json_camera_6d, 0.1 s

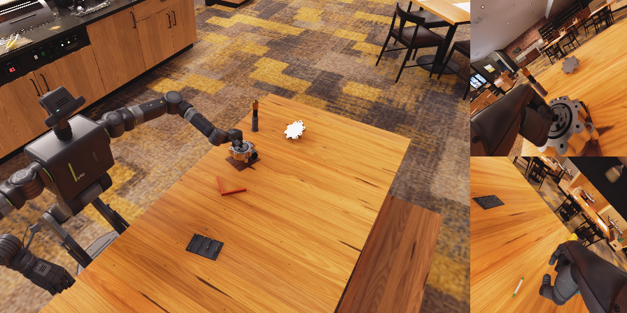R -566 421 1154, 2 74 67, 97 14 -18, 11, tips 17 29 106, 17 65 108, 6 44 74, -10 40 66, -21 39 60. L 29 -68 1926, 27 54 80, -50 79 -37, 0, tips 21 -44 81, 18 -48 125, 6 -43 74, -10 -40 66, -22 -39 59. Base. Camera 1383, -2 -74 -67
{"right": {"position": [-0.566, 0.421, 1.154], "rotation": [0.228, -0.658, 0.717, 0.974, 0.141, -0.180], "gripper": 0.011, "thumb": [0.017, 0.029, 0.106], "index": [0.017, 0.065, 0.108], "middle": [0.006, 0.044, 0.074], "ring": [-0.010, 0.040, 0.066], "little": [-0.021, 0.039, 0.060]}, "left": {"position": [0.029, -0.068, 1.926], "rotation": [0.823, 0.299, -0.483, -0.500, 0.785, -0.366], "gripper": 0.000, "thumb": [0.021, -0.044, 0.081], "index": [0.018, -0.048, 0.125], "middle": [0.006, -0.043, 0.074], "ring": [-0.010, -0.040, 0.066], "little": [-0.022, -0.039, 0.059]}, "base": [0.000, 0.000, 0.000]}

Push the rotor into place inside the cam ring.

{"right": {"position": [-0.566, 0.421, 1.154], "rotation": [0.228, -0.660, 0.716, 0.974, 0.142, -0.179], "gripper": 0.011, "thumb": [0.017, 0.029, 0.106], "index": [0.017, 0.065, 0.108], "middle": [0.006, 0.044, 0.074], "ring": [-0.010, 0.040, 0.066], "little": [-0.021, 0.039, 0.059]}, "left": {"position": [0.029, -0.067, 1.928], "rotation": [0.823, 0.299, -0.483, -0.500, 0.785, -0.366], "gripper": 0.000, "thumb": [0.021, -0.044, 0.080], "index": [0.017, -0.049, 0.124], "middle": [0.006, -0.043, 0.074], "ring": [-0.010, -0.040, 0.065], "little": [-0.022, -0.039, 0.059]}, "base": [0.000, 0.000, 0.000]}
